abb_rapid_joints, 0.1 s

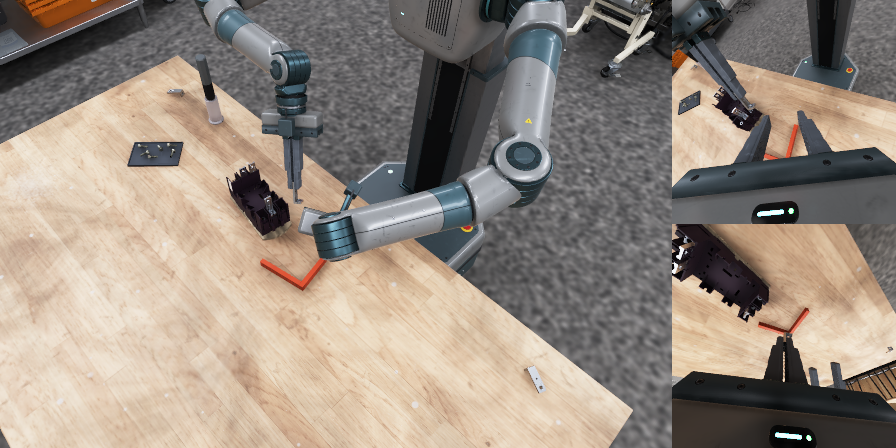R joints 78 23 -86 110 -120 71 -121, 614 49 199, 33 35 -88, -52 84 14, 4. L joints 79 35 -86 66 124 -93 60, 629 189 203, -44 -51 -74, -57 79 -21, 50. Torso joints 744. Base. Camera 1073 665 1083, -41 -42 -81, -72 69 0
T_ROB_R: MoveAbsJ [78.1,22.8,-86.3,109.9,-120.2,70.8,-120.7], vmax, fine, tool0;
T_ROB_R: g_MoveTo 4.1;
T_ROB_L: MoveAbsJ [79.2,35.4,-85.8,65.6,124.5,-92.9,60.4], vmax, fine, tool0;
T_ROB_L: g_MoveTo 50.1;
Set_torso [744.3];
Set_base [0.0,0.0,0.0];

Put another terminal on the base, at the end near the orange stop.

T_ROB_R: MoveAbsJ [80.4,19.4,-85.1,100.5,-107.9,81.7,-110.4], vmax, fine, tool0;
T_ROB_R: g_MoveTo 0.1;
T_ROB_L: MoveAbsJ [77.9,41.1,-84.4,70.3,118.7,-93.3,43.3], vmax, fine, tool0;
Set_base [-0.1,0.2,0.0];
